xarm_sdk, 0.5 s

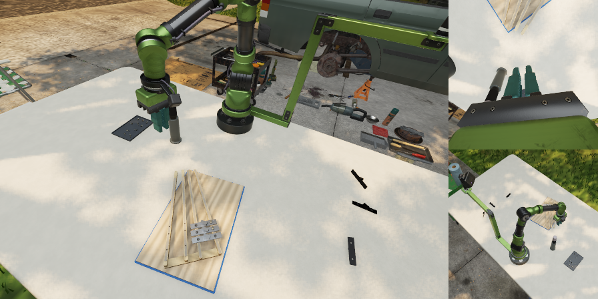R 372 -87 186, 1 -4 -100, 98 -18 2, 13. Camera 721 275 562, -66 -29 -69, -47 88 8
arm.set_servo_cartesian([372.2, -87.0, 185.9, 179.1, 2.4, 79.7])
arm.set_gripper_position(118)

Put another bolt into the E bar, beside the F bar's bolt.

arm.set_servo_cartesian([330.3, -178.8, 221.2, 179.1, 1.8, 72.3])
